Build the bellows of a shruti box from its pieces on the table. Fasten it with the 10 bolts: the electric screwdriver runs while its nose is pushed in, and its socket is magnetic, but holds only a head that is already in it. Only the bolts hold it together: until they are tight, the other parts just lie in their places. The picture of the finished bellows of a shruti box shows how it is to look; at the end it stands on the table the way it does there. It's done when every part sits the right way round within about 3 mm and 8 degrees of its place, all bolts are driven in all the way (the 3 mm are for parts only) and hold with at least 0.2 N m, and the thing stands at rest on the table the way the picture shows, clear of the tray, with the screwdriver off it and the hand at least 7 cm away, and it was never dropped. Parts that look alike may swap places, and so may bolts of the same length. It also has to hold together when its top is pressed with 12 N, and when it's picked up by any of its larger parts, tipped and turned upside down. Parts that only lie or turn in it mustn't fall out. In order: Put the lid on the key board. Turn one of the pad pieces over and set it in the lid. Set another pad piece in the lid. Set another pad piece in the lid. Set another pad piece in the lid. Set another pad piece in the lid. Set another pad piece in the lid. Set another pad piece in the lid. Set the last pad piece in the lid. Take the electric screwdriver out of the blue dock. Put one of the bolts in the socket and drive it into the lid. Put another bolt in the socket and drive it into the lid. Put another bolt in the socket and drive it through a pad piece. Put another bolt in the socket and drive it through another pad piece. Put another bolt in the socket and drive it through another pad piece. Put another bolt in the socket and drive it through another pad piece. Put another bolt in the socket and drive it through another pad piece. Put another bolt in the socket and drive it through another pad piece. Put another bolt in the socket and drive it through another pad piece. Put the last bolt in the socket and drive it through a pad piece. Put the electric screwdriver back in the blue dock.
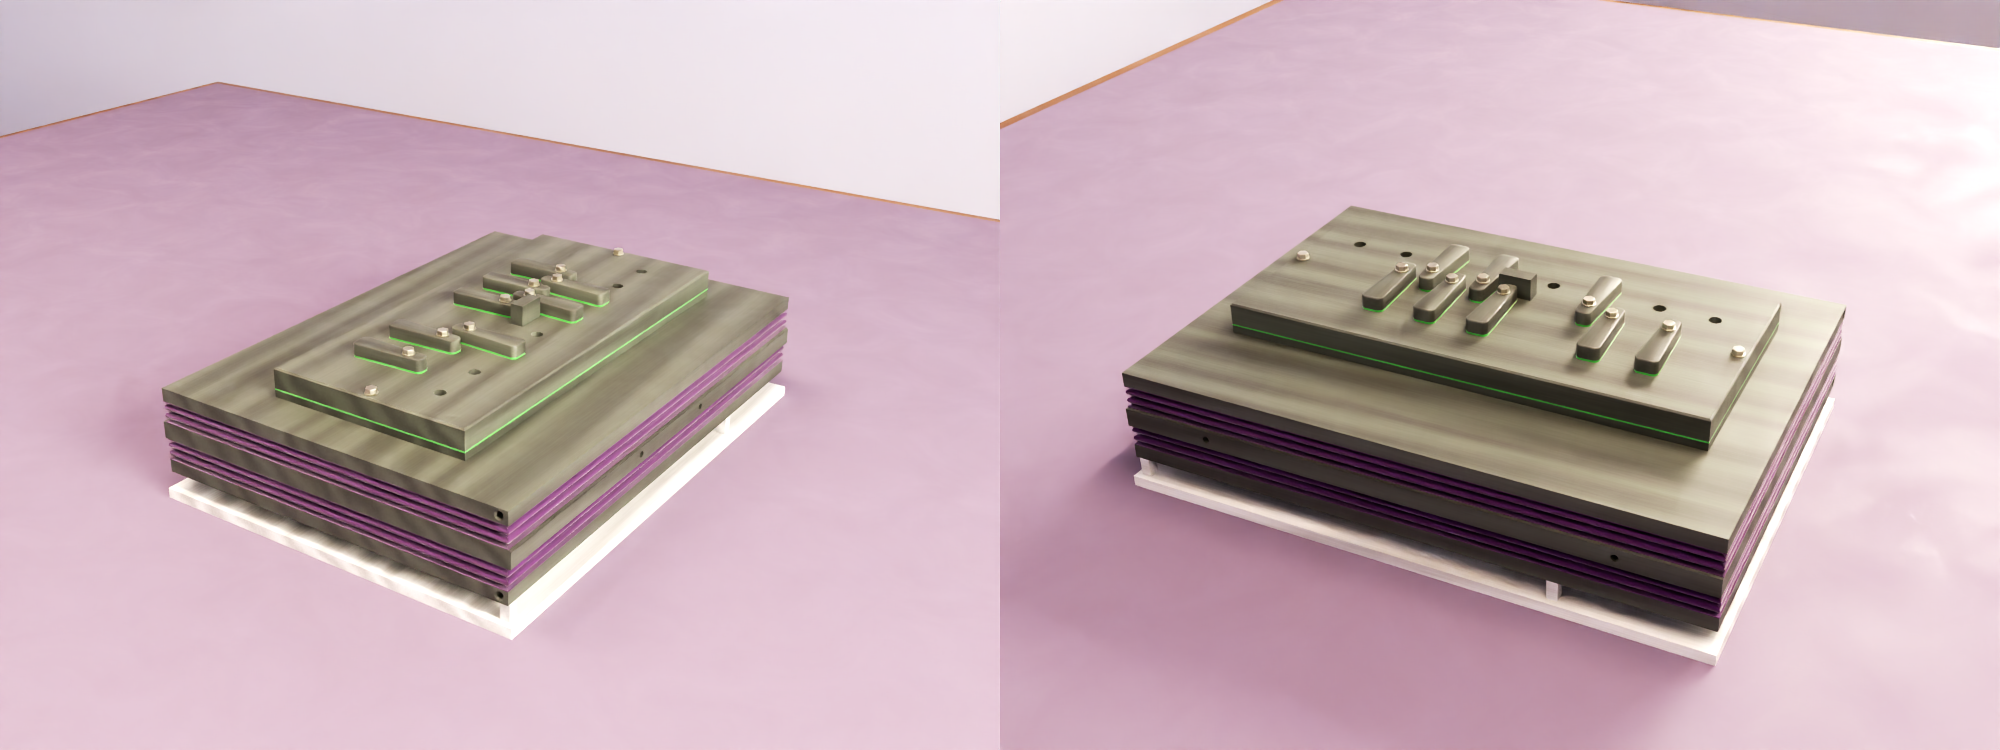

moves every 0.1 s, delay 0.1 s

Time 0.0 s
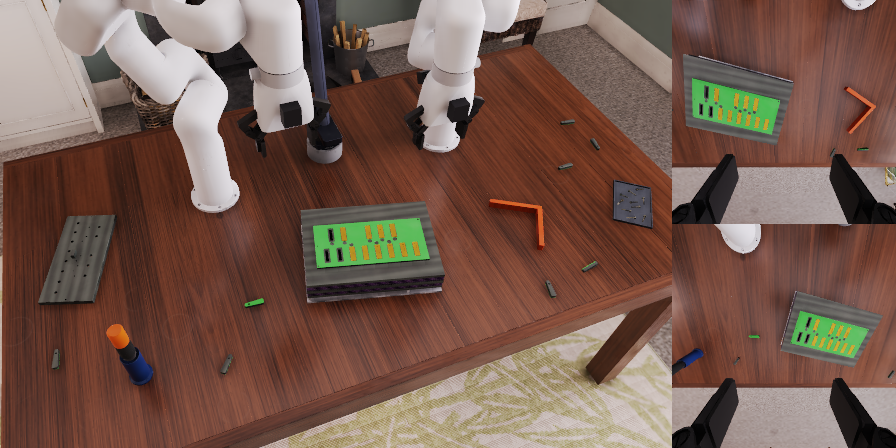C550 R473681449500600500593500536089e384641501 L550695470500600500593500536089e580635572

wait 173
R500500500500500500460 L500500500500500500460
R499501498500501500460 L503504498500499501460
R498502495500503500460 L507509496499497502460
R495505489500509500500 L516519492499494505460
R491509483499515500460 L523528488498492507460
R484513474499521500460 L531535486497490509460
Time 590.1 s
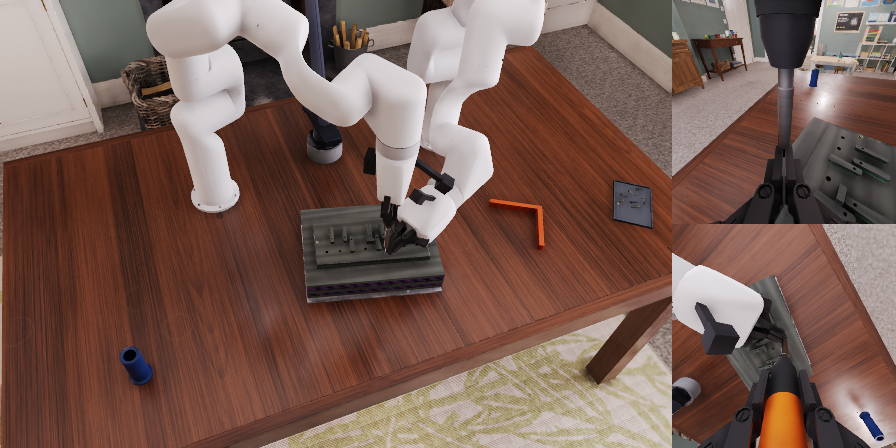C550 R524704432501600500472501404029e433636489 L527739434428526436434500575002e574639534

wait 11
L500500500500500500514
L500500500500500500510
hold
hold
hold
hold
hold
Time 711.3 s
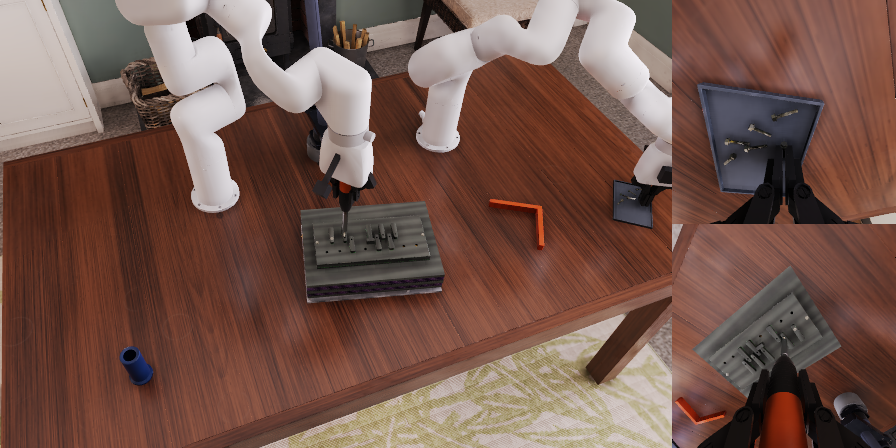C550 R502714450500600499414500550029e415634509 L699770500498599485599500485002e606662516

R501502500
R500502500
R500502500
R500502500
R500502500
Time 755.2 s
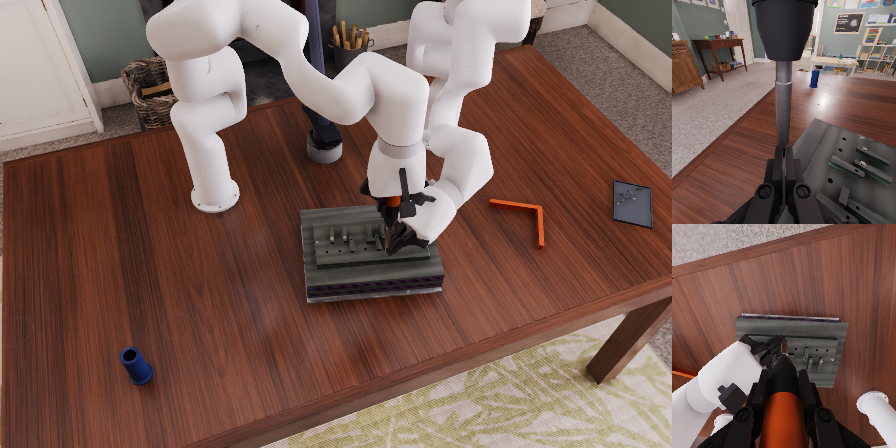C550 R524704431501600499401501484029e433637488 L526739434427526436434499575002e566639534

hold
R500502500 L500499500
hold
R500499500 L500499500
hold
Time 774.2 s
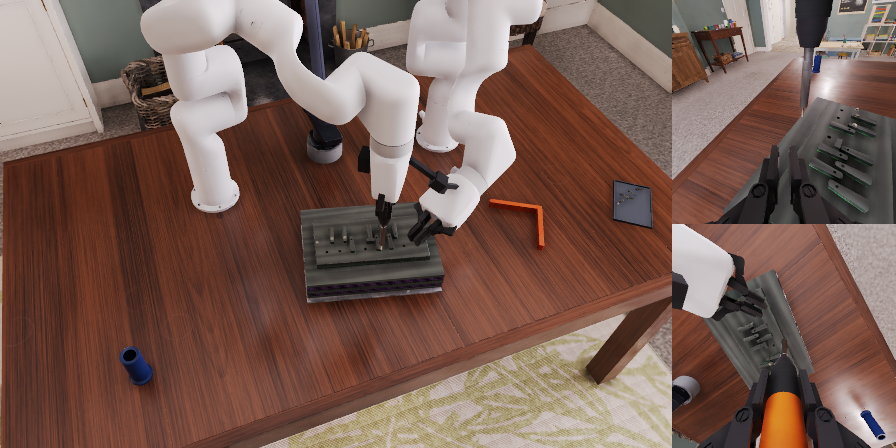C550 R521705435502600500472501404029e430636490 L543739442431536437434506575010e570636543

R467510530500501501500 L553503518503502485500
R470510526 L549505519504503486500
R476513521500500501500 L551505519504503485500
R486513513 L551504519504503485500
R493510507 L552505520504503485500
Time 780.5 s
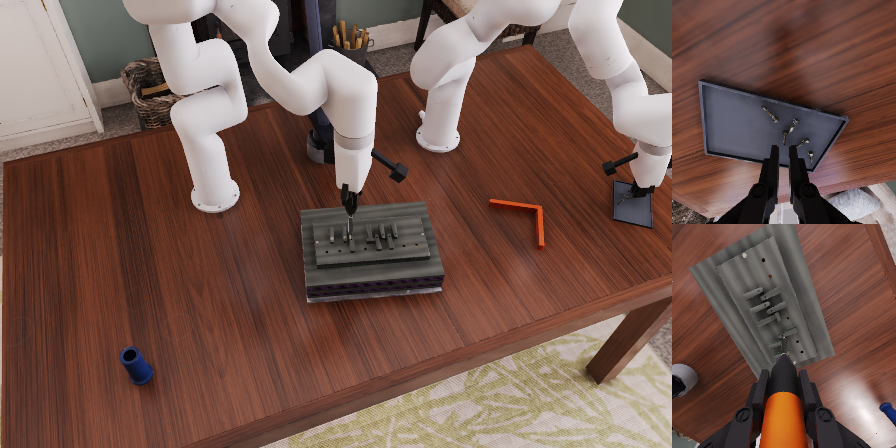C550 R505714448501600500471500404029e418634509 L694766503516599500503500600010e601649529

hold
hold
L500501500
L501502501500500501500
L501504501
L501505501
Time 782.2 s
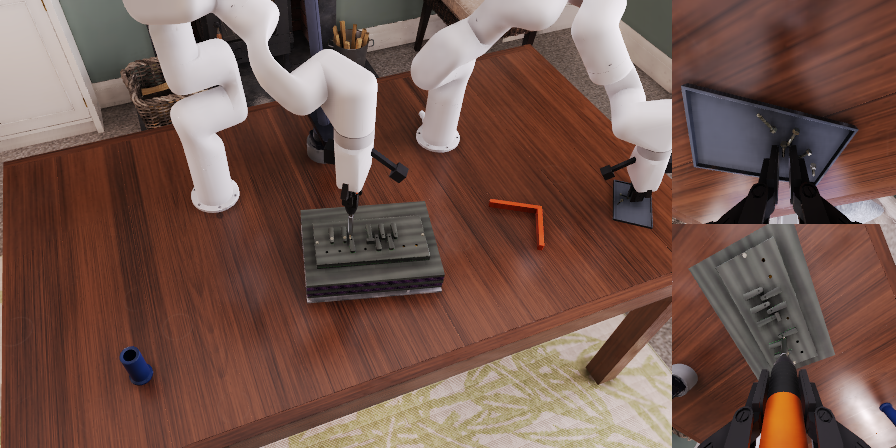C550 R505714448501600500471500404029e418634509 L694770504515599500503500600010e604651528

hold
L500500500500500500495
L500500500500500500495
L500500500500500500495
L500500500500500500493
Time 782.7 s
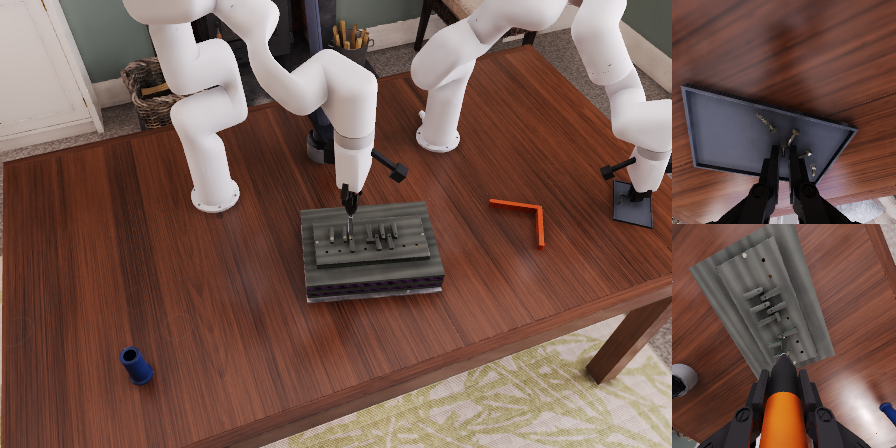C550 R505714448501600500471500404029e418634509 L694770504515599500503500600007e604651528

hold
hold
hold
hold
hold
hold
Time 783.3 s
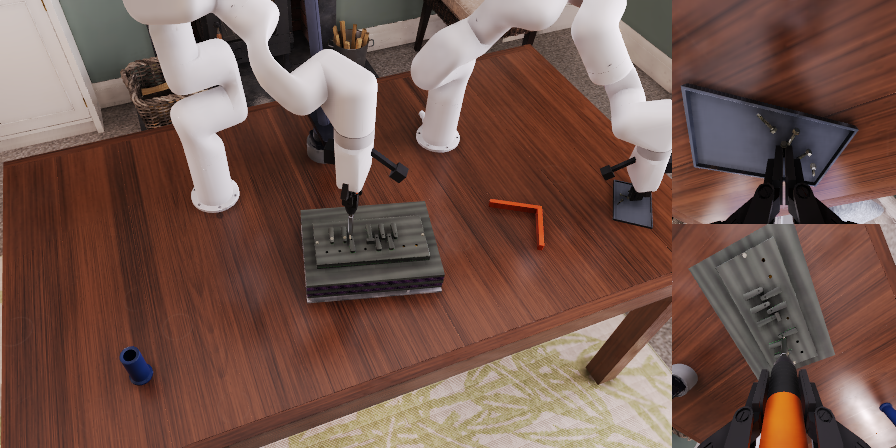C550 R505714448501600500471500404029e418634509 L694770504515599500503500600002e604651528

hold
hold
hold
hold
hold
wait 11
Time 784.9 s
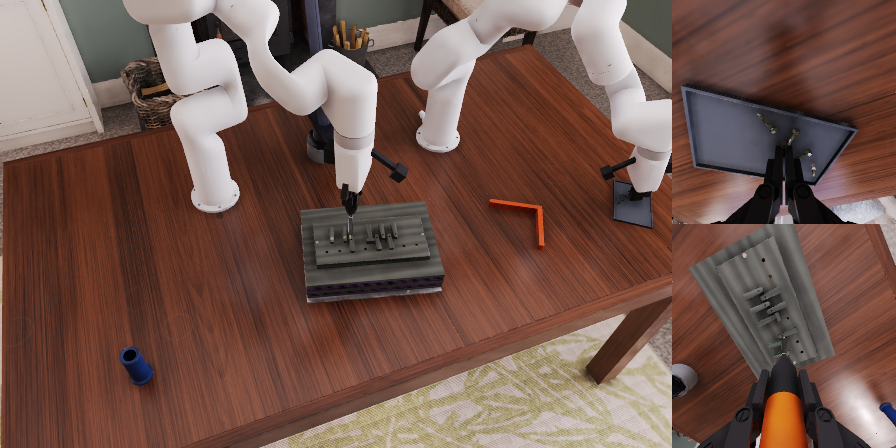C550 R505714448501600500471500404029e418634509 L694770504515599500503500600002e604651528

hold
hold
hold
hold
hold
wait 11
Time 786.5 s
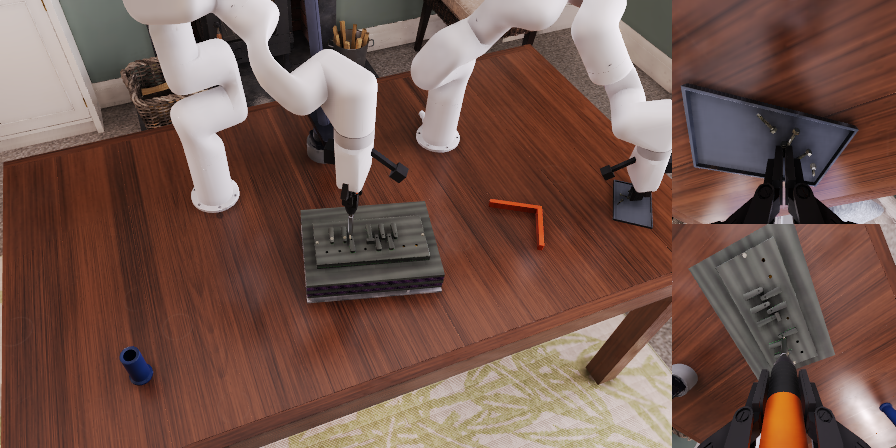C550 R505714448501600500471500404029e418634509 L694770504515599500503500600002e604651528

hold
hold
hold
hold
hold
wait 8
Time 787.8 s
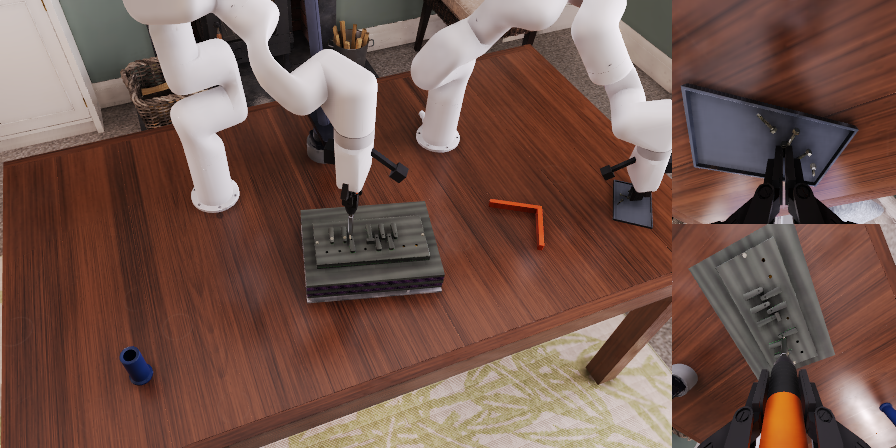C550 R505714448501600500471500404029e418634509 L694770504515599500503500600002e604651528

hold
hold
hold
hold
hold
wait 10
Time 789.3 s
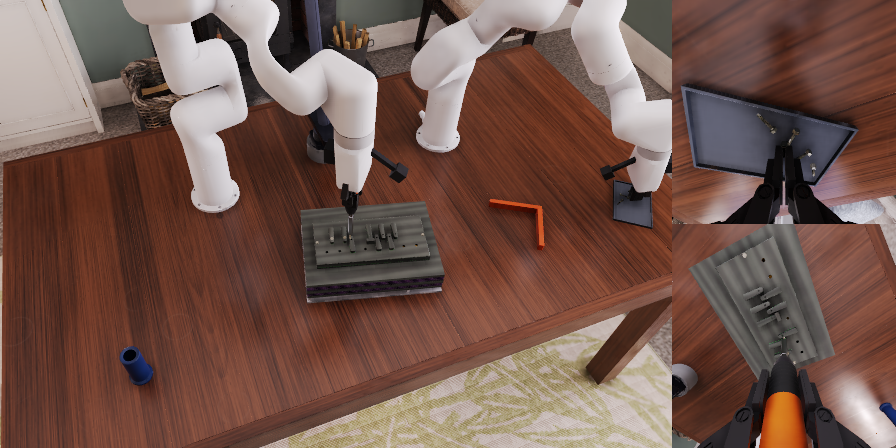C550 R505714448501600500471500404029e418634509 L694770504515599500503500600002e604651528

hold
hold
hold
hold
hold
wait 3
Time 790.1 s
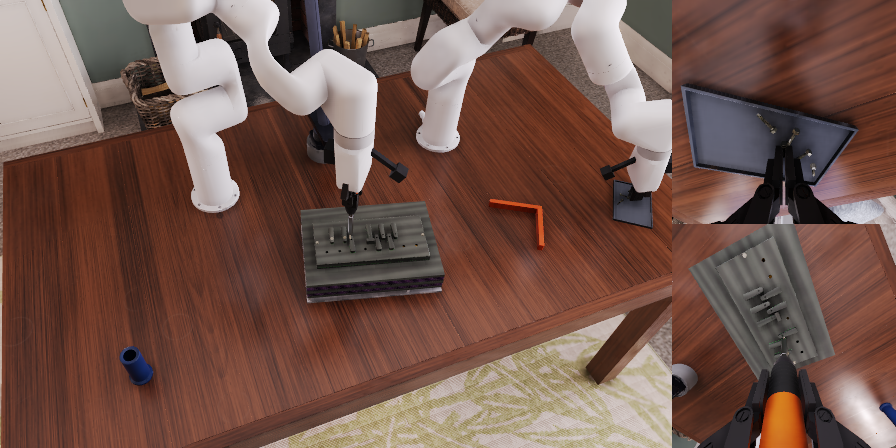C550 R505714448501600500471500404029e418634509 L694770504515599500503500600002e604651528

hold
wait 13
R501500501
R503501501501500500500
R503503501
R501503500
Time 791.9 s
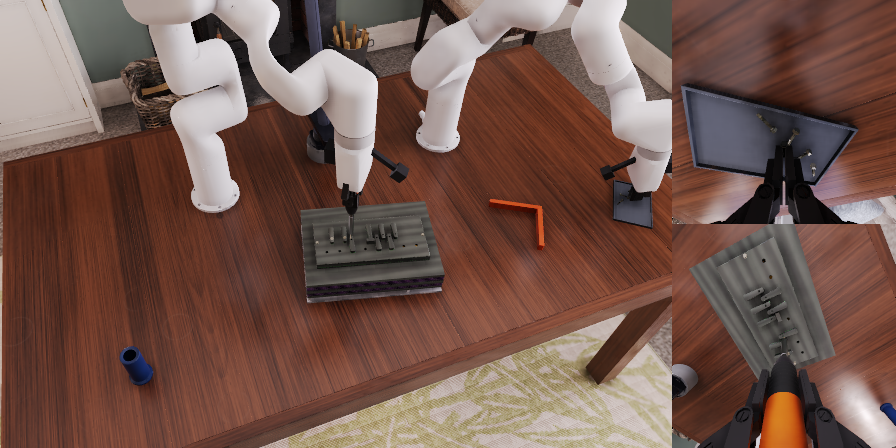C550 R506714448501600500471500404029e419634508 L694770504515599500503500600002e604651528

R500503500
hold
R500502500
hold
R500502500
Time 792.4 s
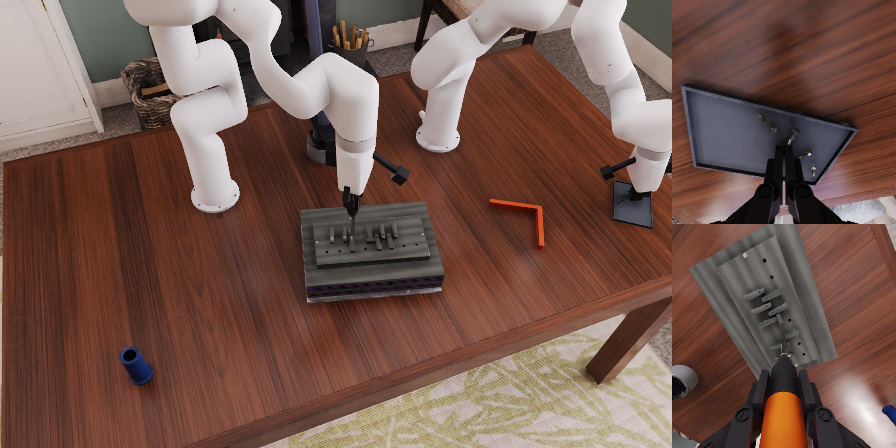C550 R506716448501600501471501404029e419634507 L694770504515599500503500600002e604651528

R500501500
R500502500
R500503500
R500503500
R499503500
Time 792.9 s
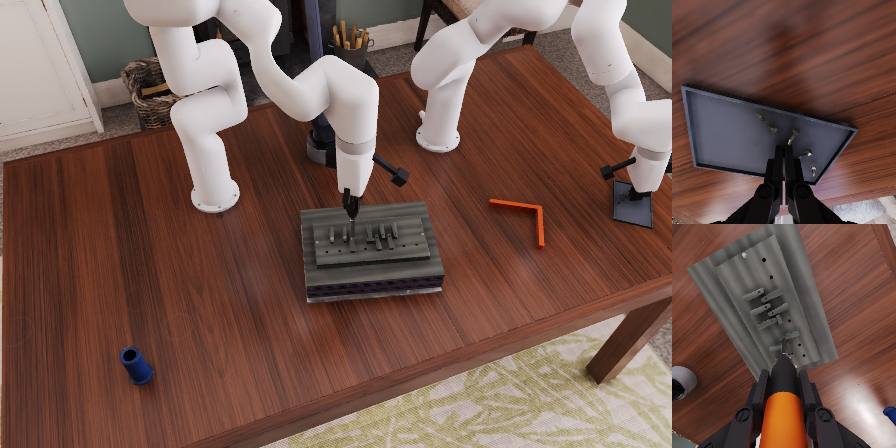C550 R506717448501600501471501404029e419634507 L694770504515599500503500600002e604651528

R500502500
R500502500
R500501500
R500501500
R500501500
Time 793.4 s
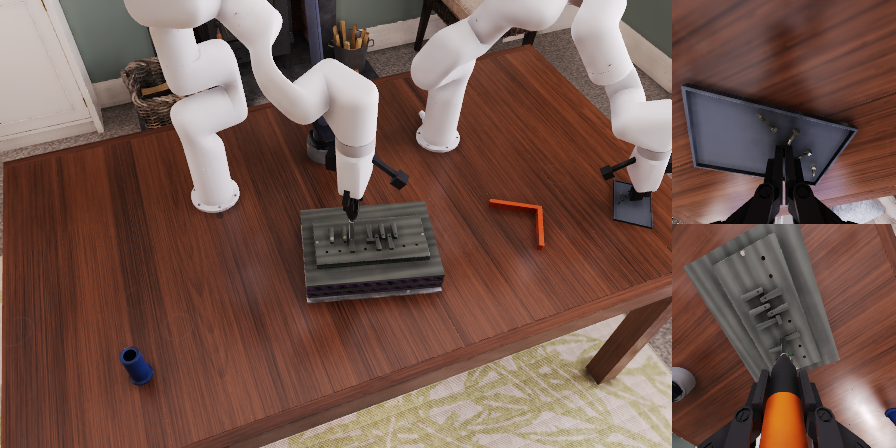C550 R506719448501600501471501404029e419634507 L694770504515599500503500600002e604651528

R500499500
hold
hold
hold
hold
hold
R500500500
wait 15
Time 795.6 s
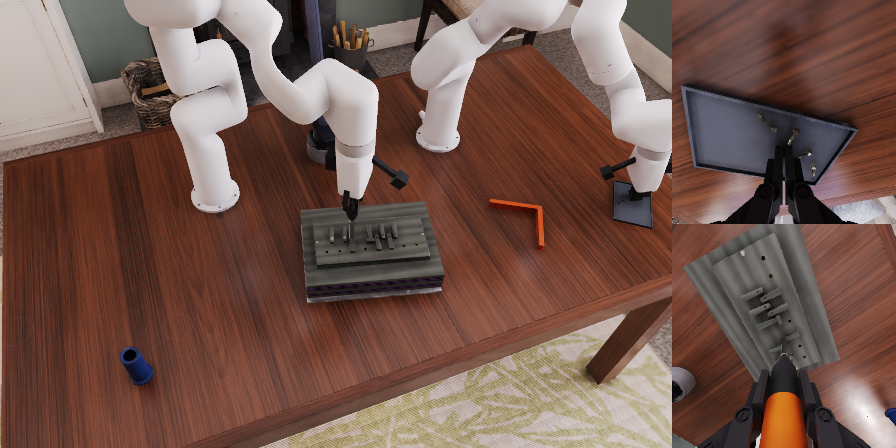C550 R506719449501600501471501404029e419634507 L694770504515599500503500600002e604651528

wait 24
R500502500
R500503500
R499504500
R498504501
R498504501
R498504501
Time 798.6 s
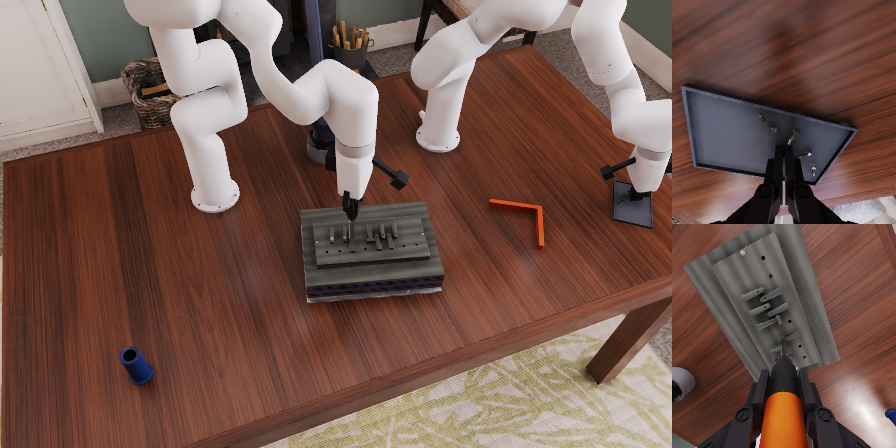C550 R506719448501600501471501404029e419634507 L694770504515599500503500600002e604651528

R498505501
hold
R498505501
hold
R498505501
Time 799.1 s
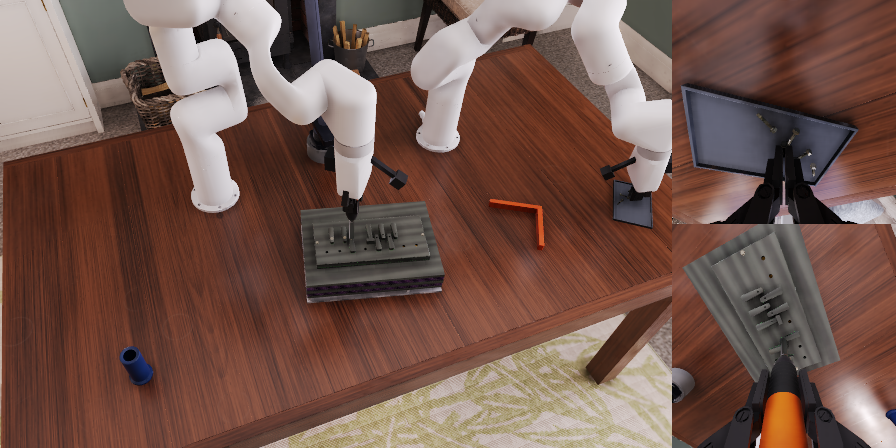C550 R506719449502600500471501404029e419634508 L694770504515599500503500600002e604651528

R498505501
R498506501
hold
hold
hold
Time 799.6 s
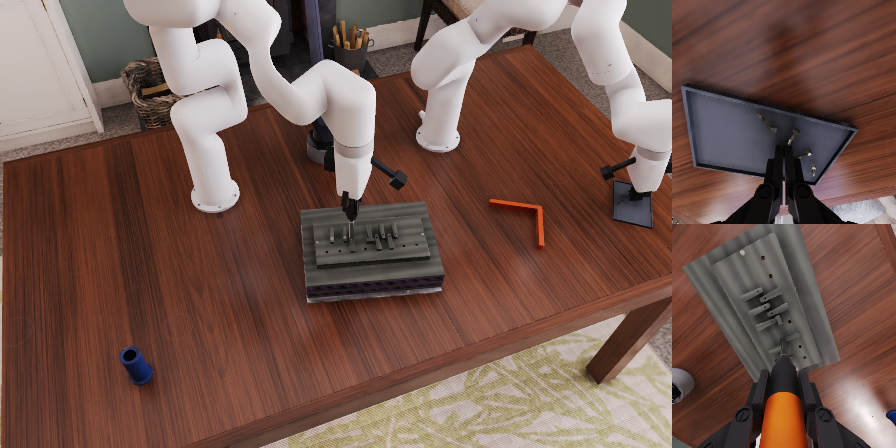C550 R506720449502600500471501404029e419634508 L694770504515599500503500600002e604651528

hold
R498506501
hold
hold
hold
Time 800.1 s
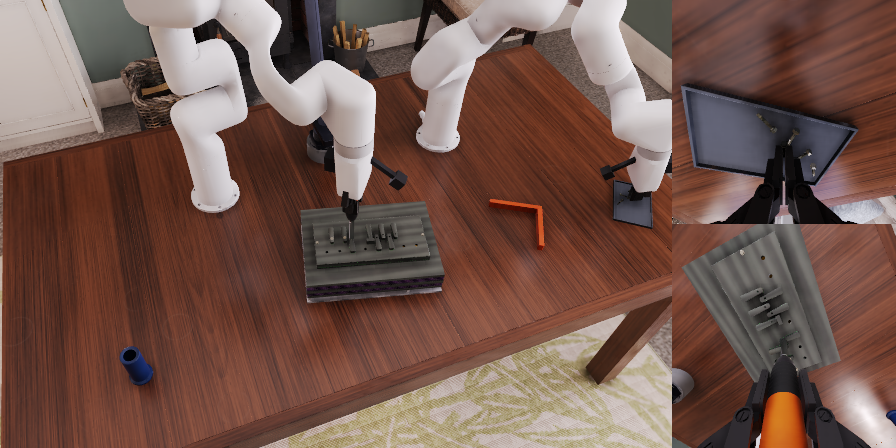C550 R506720449502600500471501404029e419634508 L694770504515599500503500600002e604651528

R498506501
hold
hold
hold
hold
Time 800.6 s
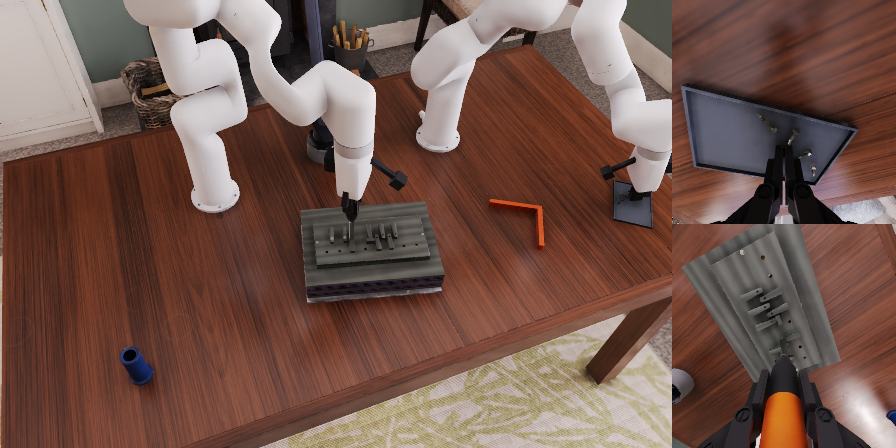C550 R506720449502600500471501404029e419634508 L694770504515599500503500600002e604651528

hold
hold
hold
hold
hold
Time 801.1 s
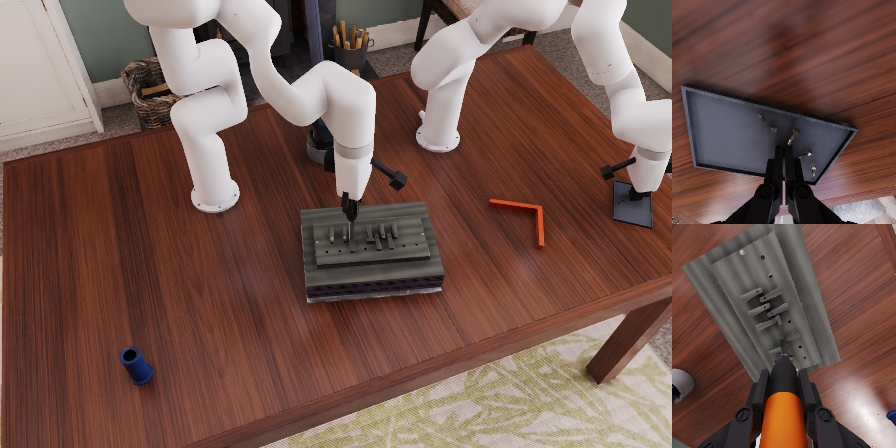C550 R506720449502600500471501404029e419634508 L694770504515599500503500600002e604651528

hold
hold
hold
hold
hold
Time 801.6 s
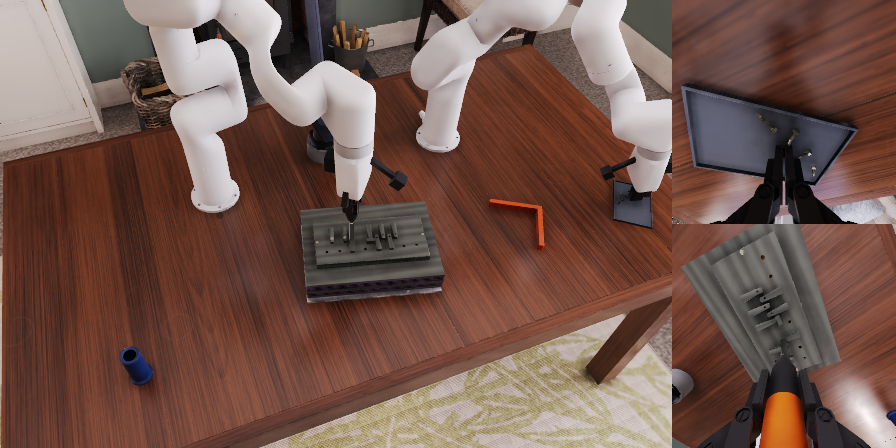C550 R506720449502600500471501404029e419634508 L694770504515599500503500600002e604651528

hold
hold
hold
hold
hold
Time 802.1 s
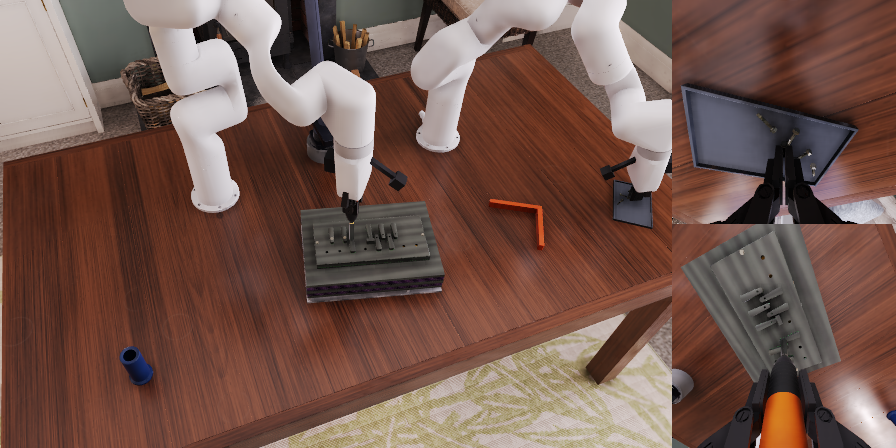C550 R506720449502600500471501404029e419634508 L694770504515599500503500600002e604651528

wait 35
R498505501
hold
R498506501
hold
hold
R498506501
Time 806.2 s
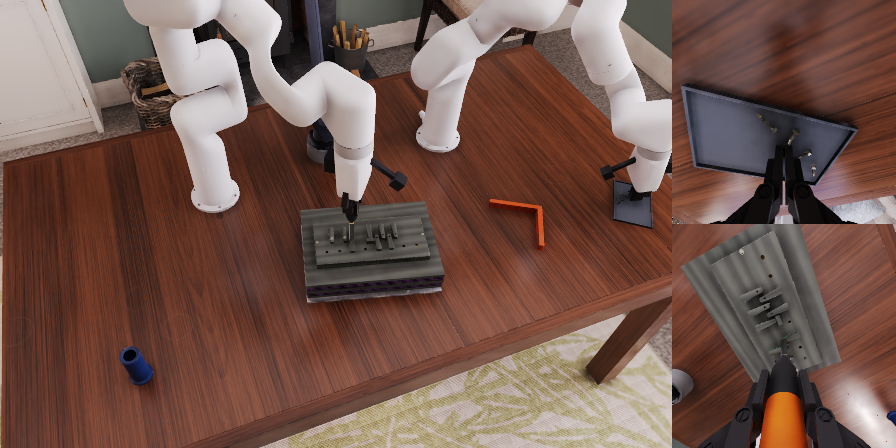C550 R506720449502600500471501404029e419634507 L694770504515599500503500600002e604651528

hold
hold
hold
R498506501
hold
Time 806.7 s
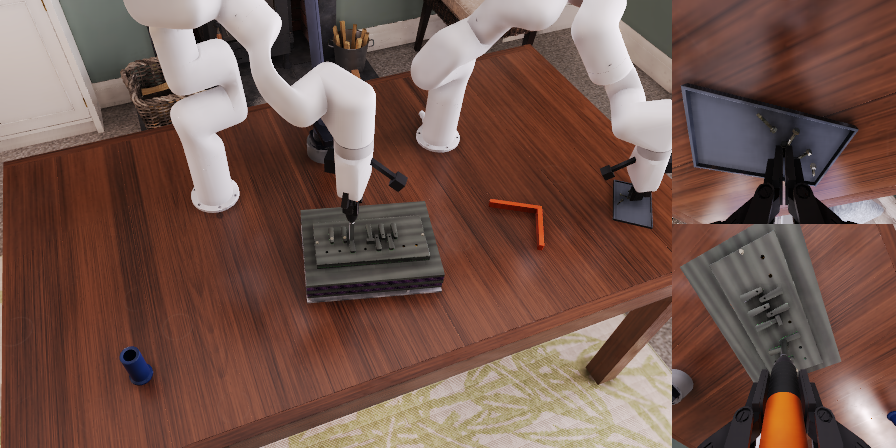C550 R506721449502600500471501404029e419634507 L694770504515599500503500600002e604651528

hold
hold
hold
R498506501
hold
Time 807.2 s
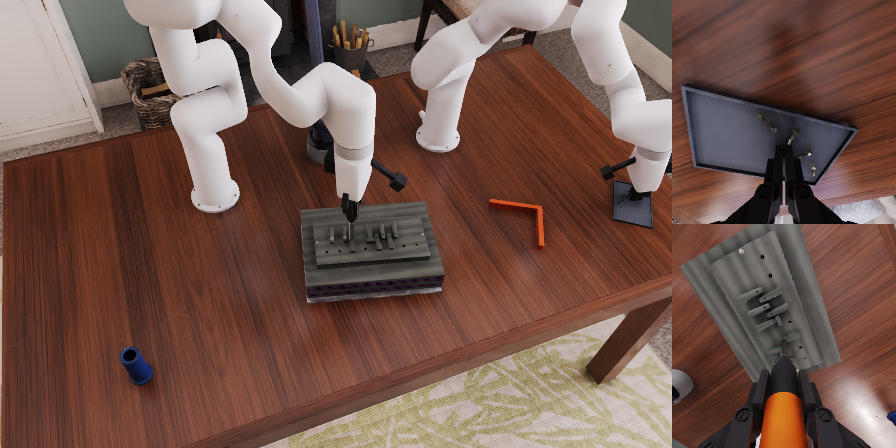C550 R506721449502600500471501404029e419634507 L694770504515599500503500600002e604651528

hold
hold
hold
R498506501
hold
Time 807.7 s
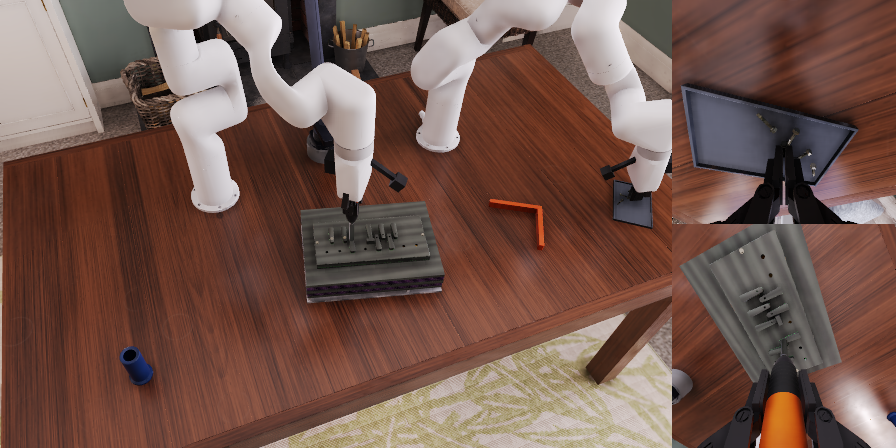C550 R506721449502600500472501404029e419634507 L694770504515599500503500600002e604651528

hold
hold
hold
hold
R498506501
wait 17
Re497500493
hold
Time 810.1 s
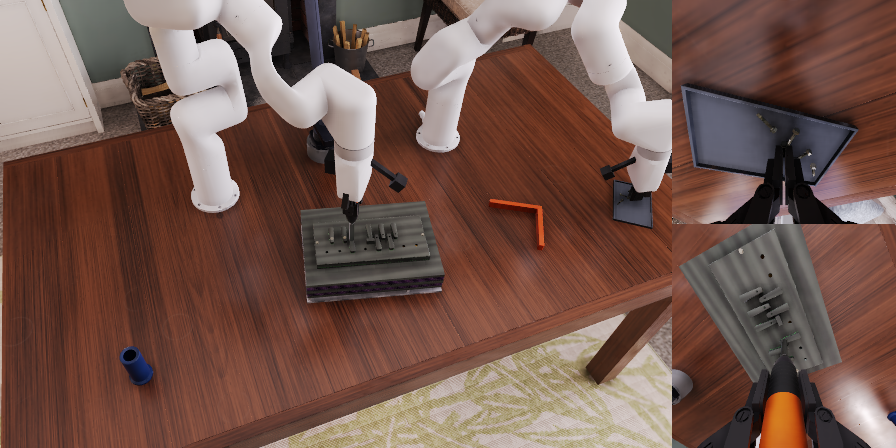C550 R506721449502600500471501404029e419634507 L694770504515599500503500600002e604651528

hold
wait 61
R498505501 L500499500
R499503501 L500497500
R500500500 L497490499500500501500e498494509
R501496500 L493484498499499502500
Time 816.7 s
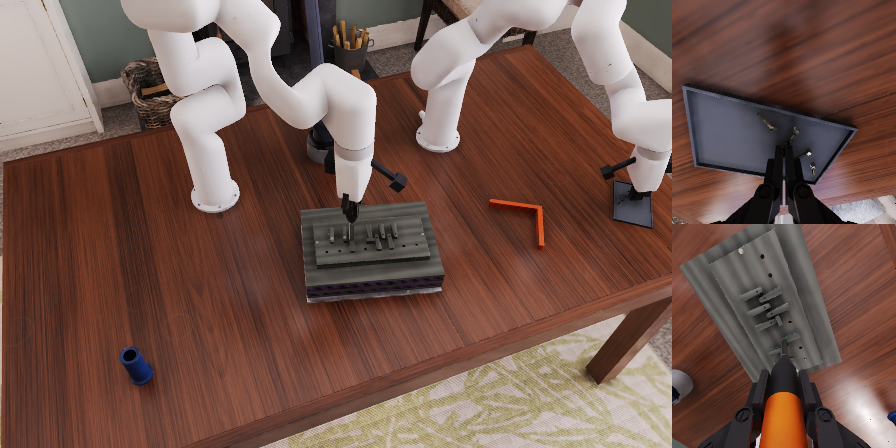C550 R506721449501600500471501404029e418633506 L694770504515599500503500600002e603651528

R502490498500501500500 L483480495498499504500
R505483496500503500500 L470481491497498507500
R513474490500508500500 L458482485497498510500
R520474484500513501500 L452486482497497512500
R525472480500517500500 L447488479496497513500
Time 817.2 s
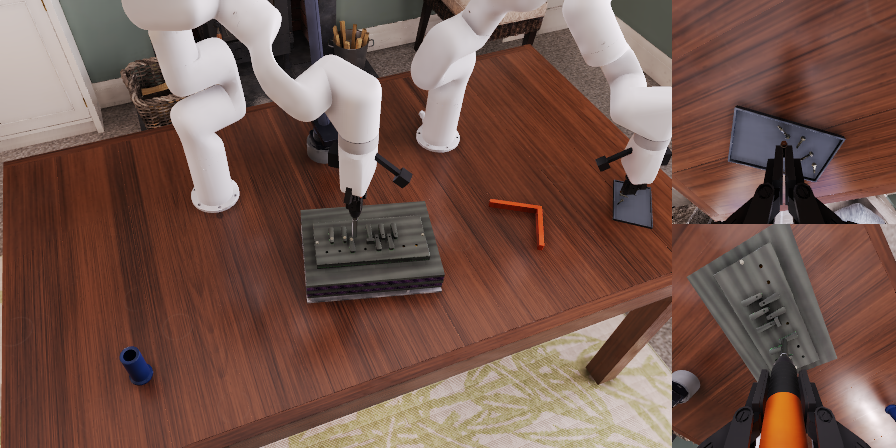C550 R508715447501600500466501406029e420633504 L683761500506600496500504600002e597644535

R526470480500519500500 L448488480496497513500
R521475484500516500500 L448488480496497513500
R513485491500510500500 L450489481496497513500
R506493496500506500500 L450489481496497514500
R503496499 L451490481496497514500
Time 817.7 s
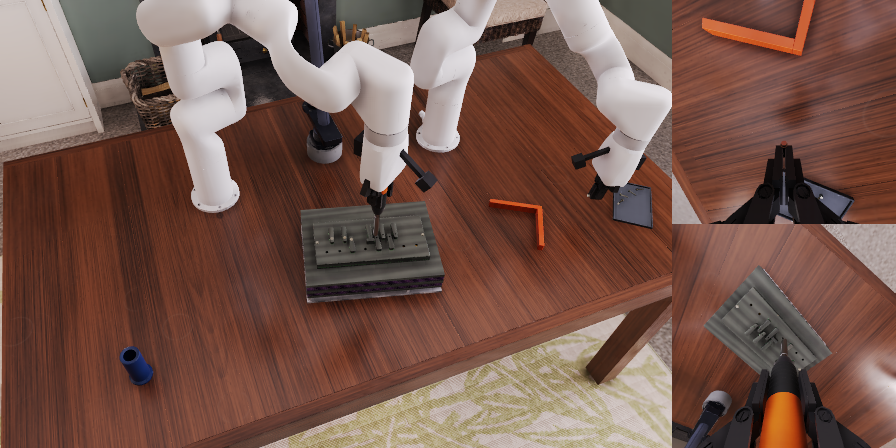C550 R519703438500600500442501419029e428635494 L656754489485598488493511599002e588638543

L449490481497497514500
L448491482497497513500
L449492482497497513500
L449494481497497513500
L450494479497497514500
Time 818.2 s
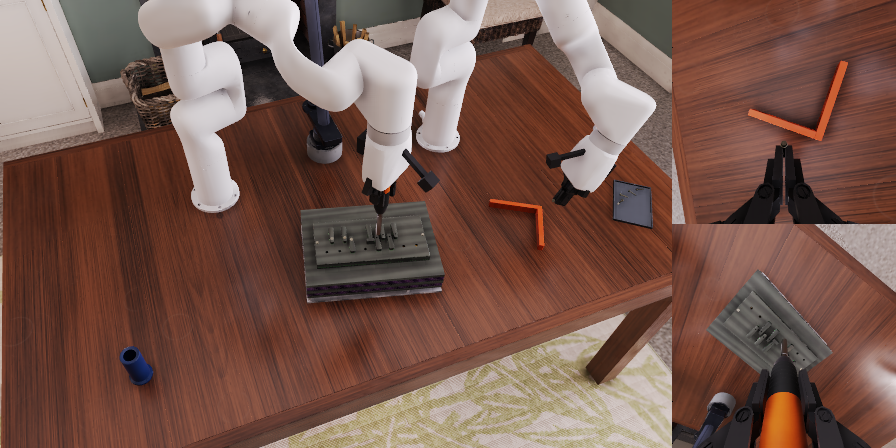C550 R520702438501600500440501420029e428635494 L630749480464591481484514598002e583636548

L451495478497498514500
L450494478497498514500
L449493481497497513500
L450492482497497513500
L449491482498498513500
